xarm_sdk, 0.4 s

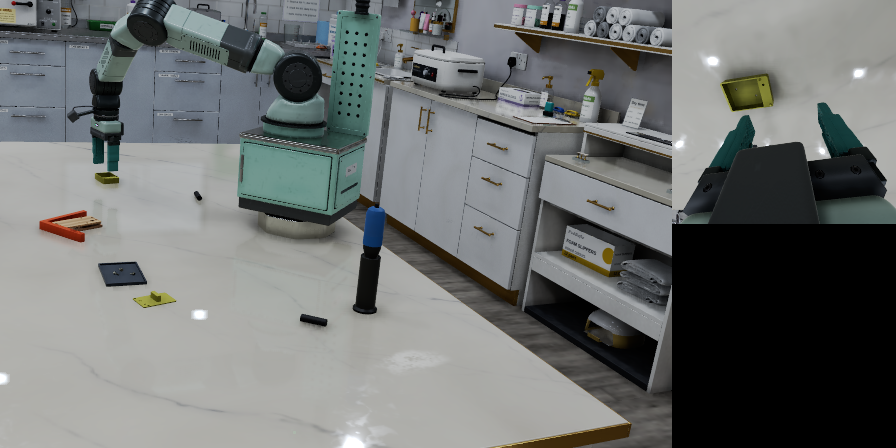R -12 -591 65, 0 1 -100, 49 87 0, 84. Camera 1778 732 598, -90 -32 -29, -36 93 10
arm.set_servo_cartesian([-12.3, -590.6, 65.3, 179.7, -0.3, 150.4])
arm.set_gripper_position(756)

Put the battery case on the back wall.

arm.set_servo_cartesian([-58.9, -621.8, 52.6, 179.8, -0.3, 149.2])
